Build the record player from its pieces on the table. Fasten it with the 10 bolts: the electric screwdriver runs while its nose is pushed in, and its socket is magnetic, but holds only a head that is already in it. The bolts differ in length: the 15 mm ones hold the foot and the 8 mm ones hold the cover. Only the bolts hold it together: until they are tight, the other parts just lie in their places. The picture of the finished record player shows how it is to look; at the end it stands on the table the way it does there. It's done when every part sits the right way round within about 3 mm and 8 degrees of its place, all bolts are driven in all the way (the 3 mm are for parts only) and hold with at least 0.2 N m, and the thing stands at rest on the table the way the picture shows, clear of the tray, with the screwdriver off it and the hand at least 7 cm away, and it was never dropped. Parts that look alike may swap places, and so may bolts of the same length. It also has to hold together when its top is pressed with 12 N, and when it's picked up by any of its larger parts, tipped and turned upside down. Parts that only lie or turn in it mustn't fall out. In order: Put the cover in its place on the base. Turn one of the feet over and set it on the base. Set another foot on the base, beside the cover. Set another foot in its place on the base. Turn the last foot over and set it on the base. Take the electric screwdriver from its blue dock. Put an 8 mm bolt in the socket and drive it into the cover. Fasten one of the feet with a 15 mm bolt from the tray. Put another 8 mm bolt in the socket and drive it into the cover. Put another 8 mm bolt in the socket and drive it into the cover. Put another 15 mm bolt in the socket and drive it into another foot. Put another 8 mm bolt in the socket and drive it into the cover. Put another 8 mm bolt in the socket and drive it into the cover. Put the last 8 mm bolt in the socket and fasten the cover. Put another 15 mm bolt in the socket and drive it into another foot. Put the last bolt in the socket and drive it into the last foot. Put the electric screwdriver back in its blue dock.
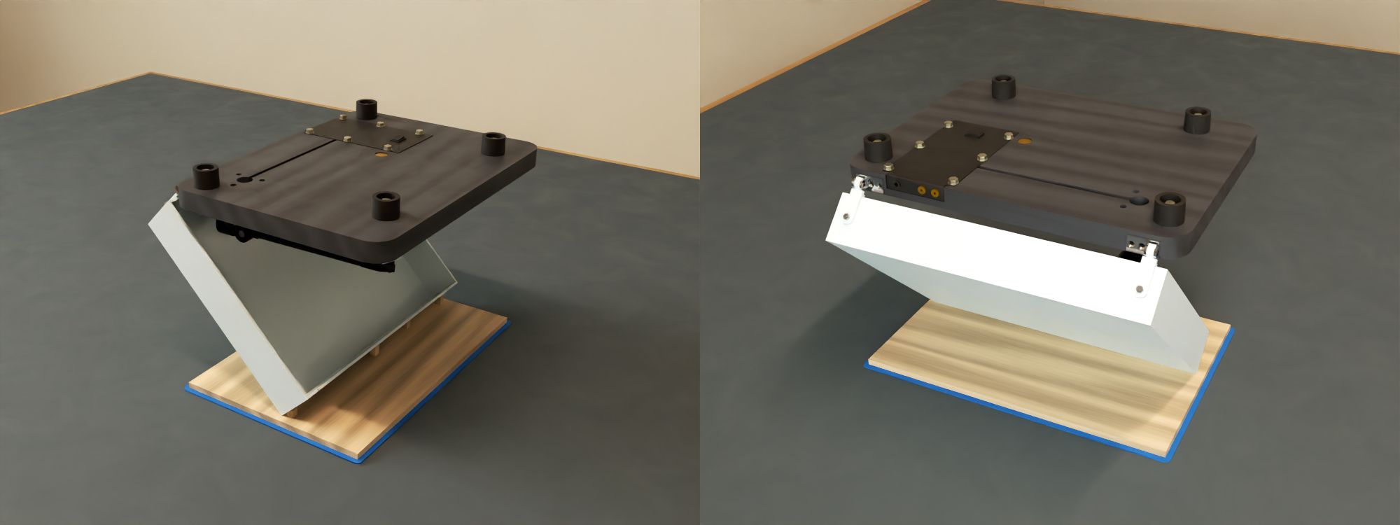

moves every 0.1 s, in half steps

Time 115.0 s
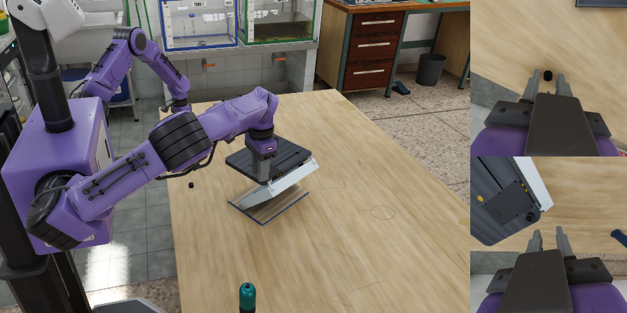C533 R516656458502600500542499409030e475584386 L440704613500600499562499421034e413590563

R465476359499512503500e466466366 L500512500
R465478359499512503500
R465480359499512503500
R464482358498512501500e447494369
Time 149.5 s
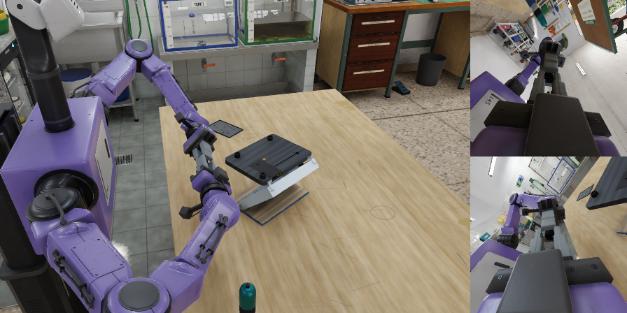C533 R479643460480500598570570514023e464623329 L477643461521499402569429515018e417603567

R500500500
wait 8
R499500498
hold
hold
R499500498
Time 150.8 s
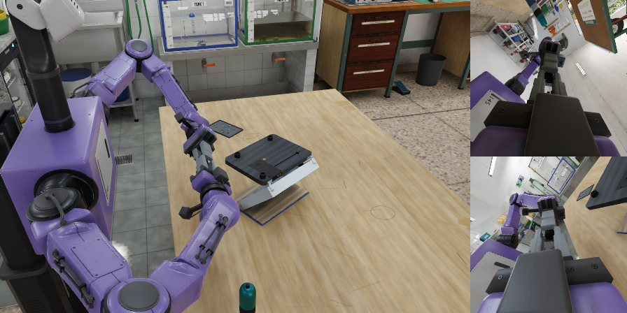C533 R479643460480500598570570514023e464623329 L477643461521499402569429515018e417603567

R499500498500500500494
hold
hold
R500498500500500500494
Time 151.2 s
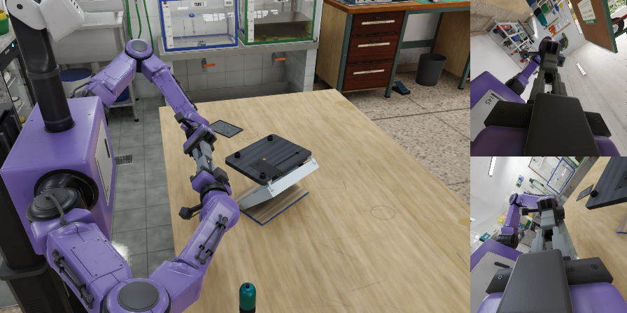C533 R479643460480500598570570514018e463623329 L477643461521499402569429515018e417603567

hold
hold
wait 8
L500502500500500500515
L500502500500500500512
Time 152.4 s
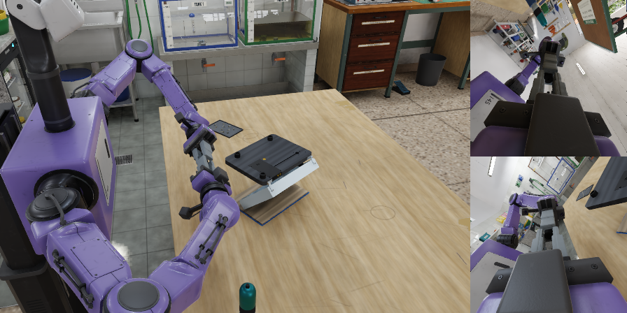C533 R479643460480500598570570514017e463623329 L477643461521499402569429515033e417603567

hold
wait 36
R499500498
R501502494 L499498506
R504502485497500499500 L497498514
